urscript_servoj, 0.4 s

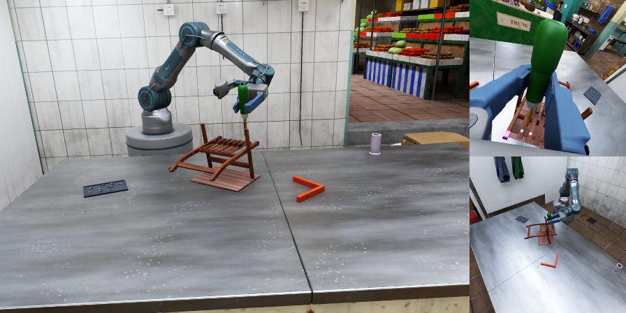R joints -53 38 83 -78 73 -65, 615 388 270, 83 -46 -32, -46 -88 5, 25. Torso joints 55. Base. Camera 1924 324 534, -95 3 -32, 5 100 -3
servoj([-0.9229, 0.6701, 1.4465, -1.3563, 1.2822, -1.1322])
rq_move(183)
set_torso([0.055])
set_base([0.000, 0.000, 0.0000])

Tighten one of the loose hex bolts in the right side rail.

servoj([-0.9813, 0.7518, 1.4173, -1.4668, 1.4963, -0.9847])
rq_move(255)
set_base([0.000, 0.000, 0.0001])
